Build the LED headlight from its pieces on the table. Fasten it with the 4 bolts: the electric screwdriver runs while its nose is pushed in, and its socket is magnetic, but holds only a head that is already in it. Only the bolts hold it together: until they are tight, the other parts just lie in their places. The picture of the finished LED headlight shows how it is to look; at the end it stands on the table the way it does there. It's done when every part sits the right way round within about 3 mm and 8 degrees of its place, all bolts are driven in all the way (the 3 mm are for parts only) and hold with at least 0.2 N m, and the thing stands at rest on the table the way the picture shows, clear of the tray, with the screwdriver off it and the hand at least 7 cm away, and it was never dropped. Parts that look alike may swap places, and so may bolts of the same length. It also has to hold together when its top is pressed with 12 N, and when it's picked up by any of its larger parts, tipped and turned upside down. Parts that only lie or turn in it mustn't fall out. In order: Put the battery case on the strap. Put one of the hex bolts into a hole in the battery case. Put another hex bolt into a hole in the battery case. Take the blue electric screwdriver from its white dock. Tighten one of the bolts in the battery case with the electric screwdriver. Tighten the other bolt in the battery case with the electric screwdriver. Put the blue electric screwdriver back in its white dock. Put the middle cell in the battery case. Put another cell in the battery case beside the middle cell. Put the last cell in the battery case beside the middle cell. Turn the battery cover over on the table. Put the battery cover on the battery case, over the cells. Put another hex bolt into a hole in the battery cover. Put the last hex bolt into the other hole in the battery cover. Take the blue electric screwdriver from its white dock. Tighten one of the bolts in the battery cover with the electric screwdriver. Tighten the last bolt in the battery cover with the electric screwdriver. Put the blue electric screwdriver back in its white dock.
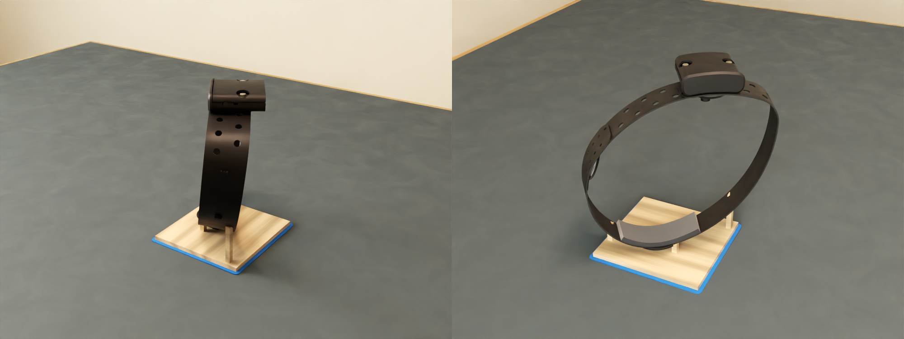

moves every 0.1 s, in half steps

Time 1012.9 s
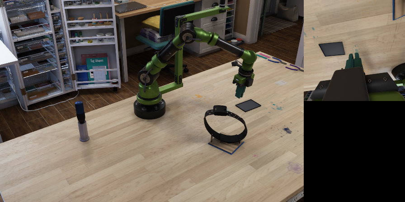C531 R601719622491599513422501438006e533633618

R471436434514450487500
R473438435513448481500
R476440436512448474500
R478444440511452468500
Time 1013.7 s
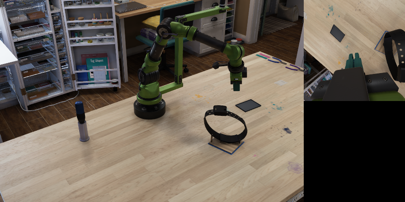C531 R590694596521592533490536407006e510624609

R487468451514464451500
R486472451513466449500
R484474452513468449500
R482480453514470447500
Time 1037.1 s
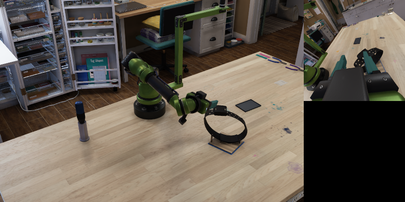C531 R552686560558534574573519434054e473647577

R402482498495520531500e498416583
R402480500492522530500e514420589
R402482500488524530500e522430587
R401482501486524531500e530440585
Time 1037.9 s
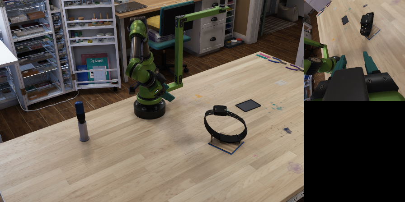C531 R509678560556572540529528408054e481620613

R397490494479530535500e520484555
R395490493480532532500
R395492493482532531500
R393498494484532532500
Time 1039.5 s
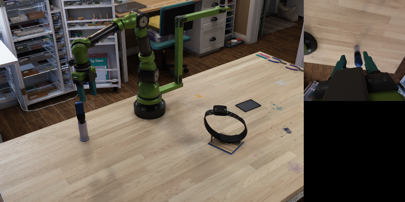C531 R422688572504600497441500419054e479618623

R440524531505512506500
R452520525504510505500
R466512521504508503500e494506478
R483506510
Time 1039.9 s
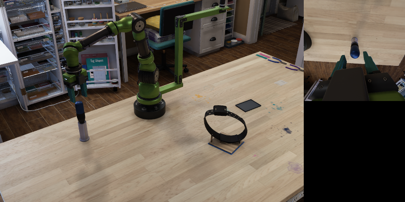C531 R411692578501600500435500424054e477620616

hold
hold
hold
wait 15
R500510500
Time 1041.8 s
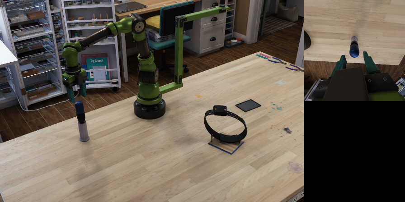C531 R411692578501600500435500424054e477620616

R500524500
R500538500
R500550500
R500558500
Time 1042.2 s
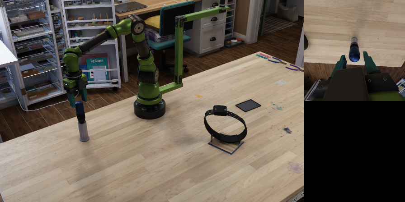C531 R411700578501600500434500424054e476621614

R500562500
R500558500
R500550500500500500490
R500538500
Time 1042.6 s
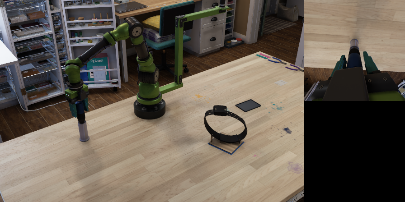C531 R411713578501600500435501424054e474623609

R502526499
R500518500
R498512501
R500506500
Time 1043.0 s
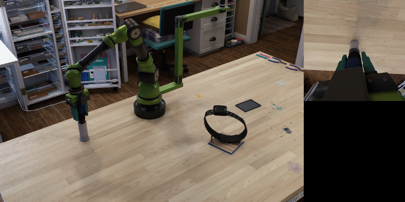C531 R411717578501600500434501424044e473624607

hold
R500500500500500500460
R500500500500500500460
R500500500500500500460
hold
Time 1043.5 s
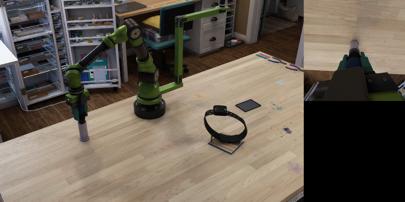C531 R411717578501600500434501424038e473624607

R500502500498500501490
R500502500499500503490
R500502500501500502490
hold
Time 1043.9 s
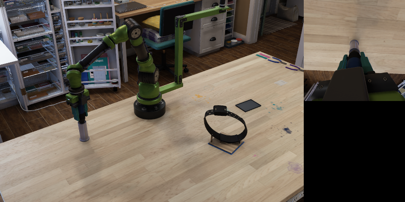C531 R411717578500600500434500425038e473624608

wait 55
R500498500
R500486500
R500470500
R500450500
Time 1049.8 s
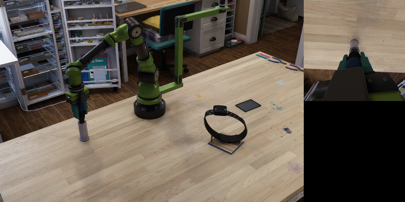C531 R411715578500600500434500425038e474623609

R500438500
R499428498
R504422498497496499500
R512422497497490499500
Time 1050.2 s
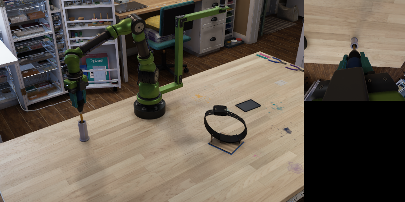C531 R412698578500600499436499423038e476620615

R523430493496480500500
R546444489492468502500
R565456487490456503500
R580464482488448503500
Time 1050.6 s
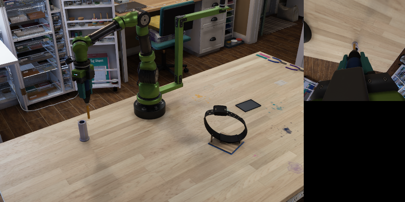C531 R423686575499600493459493409038e482617627

R589466482485446505500
R596466483483446506500
R600466485484450508500
R596464487485456510500
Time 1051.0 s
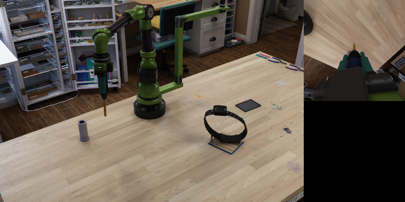C531 R444679572498598480498480402038e486617646

R592462489486460511500
R591460490486464513500
R591460492485468516500
R592458493485472516500
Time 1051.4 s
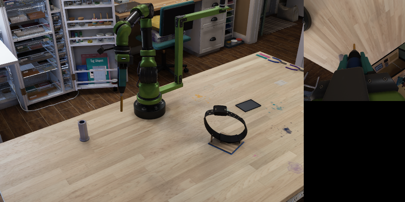C531 R462672570494595470523472407038e487620662

R591456496488476517500
R592458498489480519500
R595460499492482520500
R597462498496484520500
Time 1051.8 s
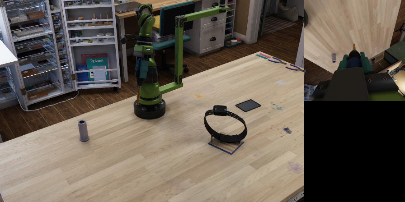C531 R485662570485591461544471415038e486623668

R596466496499484521500
R597472493502486519500
R597478493508488516500
R598486491511488513500
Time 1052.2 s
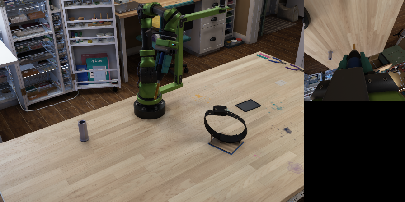C531 R506657568476590462556481419038e488620661

R599492490516486510500
R601500494520484506500
R601508494522484500500
R604512490525482497500
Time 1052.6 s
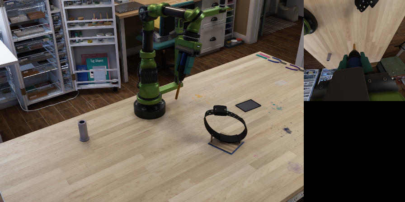C531 R528657567477594474565495425038e491616643

R603516488525480492500
R600522487525478488500
R596528487525478483500
R588528489524480482500
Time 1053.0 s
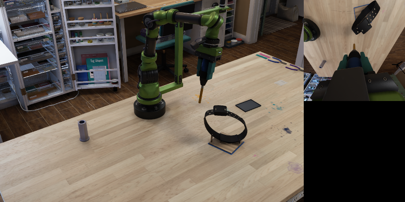C531 R550663564489599490577503436038e497618621

R575526490520482482500
R558520492515484484500
R542514491511488486500
R522506494
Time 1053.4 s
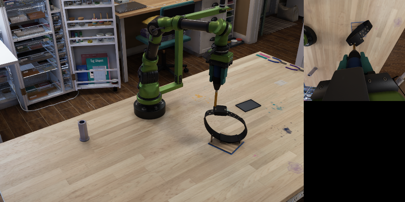C531 R561667562500600501583500444038e501622610

R505500497501498497500
hold
hold
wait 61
R500500500
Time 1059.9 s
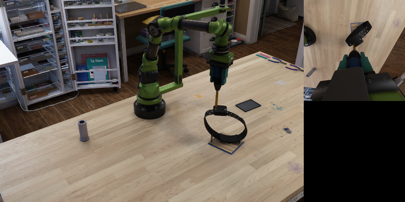C531 R562667562500600500583500445038e502622610

R499504498
R501506497503500501500
R501508497
R499508498
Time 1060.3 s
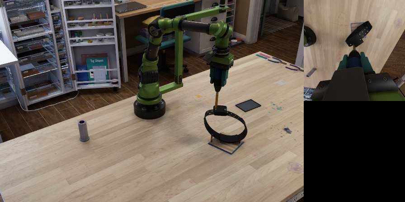C531 R562669562500600502583501445038e502623609

hold
hold
hold
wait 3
R500500500
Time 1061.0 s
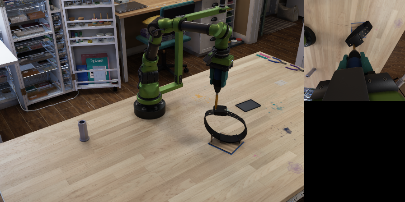C531 R562669561500600502583501445038e502623609

R501502502
R501504502499500498500
R500504500
R501506502
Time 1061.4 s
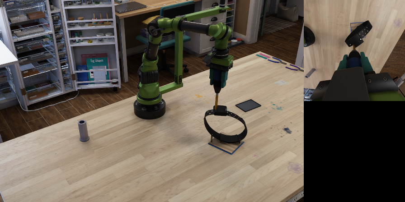C531 R562670562501600501583500445038e501622609

R499508503
R498510501
R498510501
hold
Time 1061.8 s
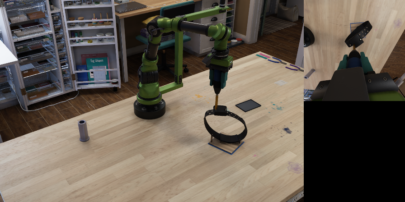C531 R562671562501600501583499445038e501622610

R501510502
hold
hold
R498510501
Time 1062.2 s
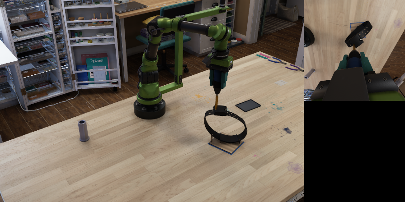C531 R562671562501600500583500445038e501622610

hold
hold
hold
hold
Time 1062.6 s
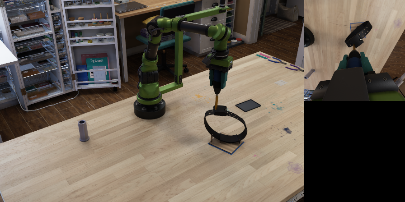C531 R562671562501600500583499445038e501622610

hold
R500512500
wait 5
R499514503
hold
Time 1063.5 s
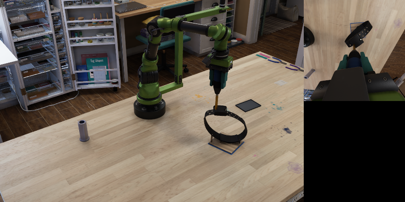C531 R562671562501600501583499445038e501622610

hold
R500514500
hold
hold
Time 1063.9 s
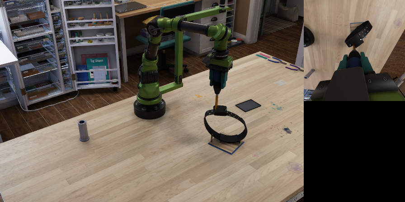C531 R562671562501600500583499445038e501622610

hold
hold
hold
hold
R500516500
hold
hold
hold
hold
hold
hold
R498518501
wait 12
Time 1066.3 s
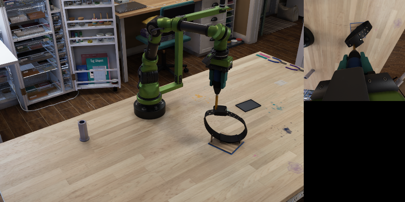C531 R561671562501600500583499445038e501622610

Re522496523
hold
R501518502
hold
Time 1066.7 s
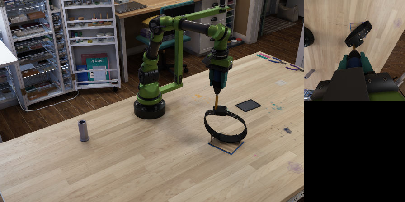C531 R562671562501600500583499445038e503621613

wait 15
R500516500
R500514500
R498510501
R498508501
R499504503
R501500502
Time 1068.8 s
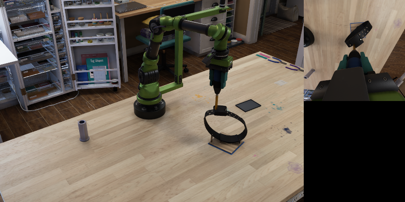C531 R562671562501600500583499445038e503621613

R501498502
R501496502
R501492502
R500486500
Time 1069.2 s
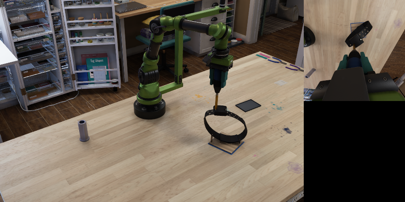C531 R562670562500600501583500445038e504622613

R499480498
R500482500
hold
hold
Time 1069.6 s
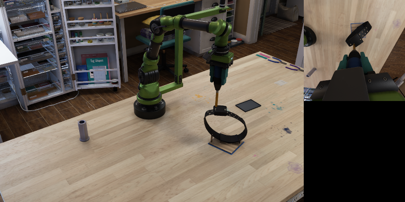C531 R562667562501600501583500445038e504622612

hold
hold
hold
hold
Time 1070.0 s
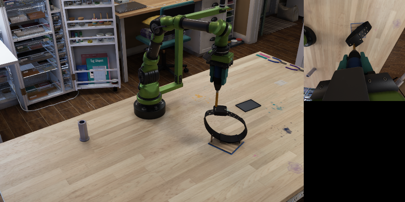C531 R562667562501600501583500445038e504622612

hold
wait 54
R498500501
R497504499
R497508499
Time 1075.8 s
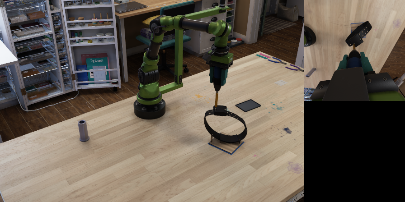C531 R561668562501600501583500445038e504622613

R500510500
R500506500
R500502500
hold
hold
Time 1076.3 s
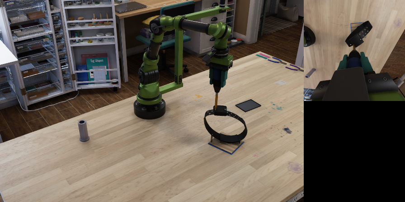C531 R561669562501600501583500445038e504622613

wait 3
R498500501
R498504501
R498506501499500498500
R500504500
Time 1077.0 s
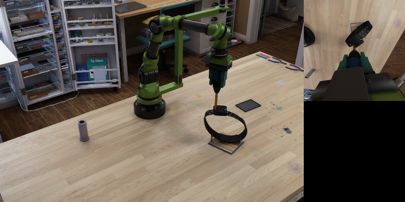C531 R561670562501600501583499445038e503621613

R500508500
R500510500
R500510500
R500510500
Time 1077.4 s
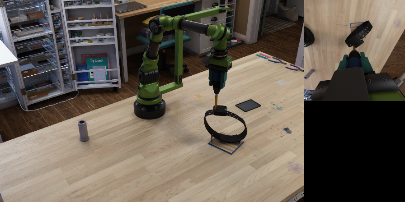C531 R561671562501600500583499445038e503621614

R500508500
R500508500
hold
R500508500
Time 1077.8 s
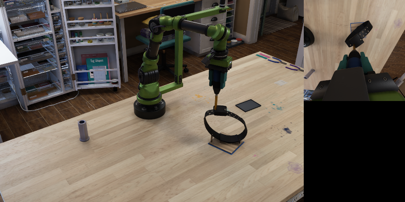C531 R561671562501600501583499445038e503621614

hold
hold
hold
R500508500
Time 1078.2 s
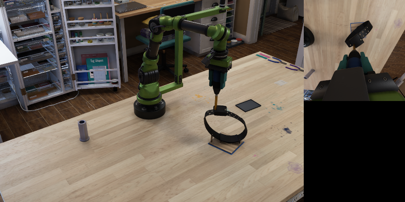C531 R561671562501600501583499445038e503621614

hold
hold
R500508500
hold
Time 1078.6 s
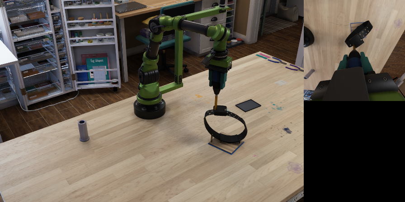C531 R561672562501600500583499445038e503621614

hold
R500508500
hold
hold
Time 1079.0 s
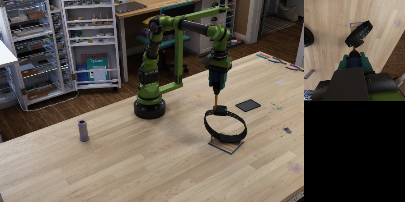C531 R561672562501600500583499445038e503621614

hold
R500508500
hold
hold
